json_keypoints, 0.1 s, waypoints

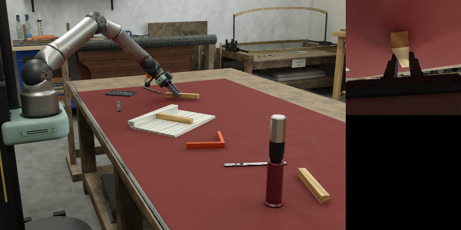R 718 214 31, 58 -42 -70, 58 81 0, 20. Base. Camera -19 -1666 496, 34 90 -28, 93 -36 -2
{"arm": {"points": [648.4, 264.0, 115.4, 706.3, 197.6, 31.5, 729.9, 230.4, 31.5]}, "base": [0.0, 0.0, 0.000]}

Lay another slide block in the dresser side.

{"arm": {"points": [646.6, 254.9, 134.8, 710.6, 196.6, 51.0, 722.3, 213.1, 51.0]}, "base": [0.1, -0.2, 0.000]}
